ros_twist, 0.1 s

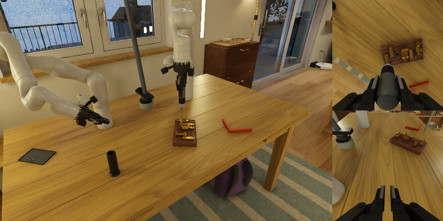R 278 -386 162, 2 79 -62, 100 -2 0, 10. L 480 -57 299, 1 0 -100, -63 78 -1, 31. Camera 1186 -616 687, -73 49 -48, 57 82 -3

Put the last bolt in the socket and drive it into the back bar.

right_twist: {linear: {x: -0.073, y: -0.219, z: -0.017}, angular: {x: -0.54, y: 0.05, z: -0.03}}
right_gripper: {position: 0.010}
left_twist: {linear: {x: 0.059, y: 0.039, z: -0.090}, angular: {x: 0.00, y: 0.00, z: 0.00}}
left_gripper: {position: 0.000}
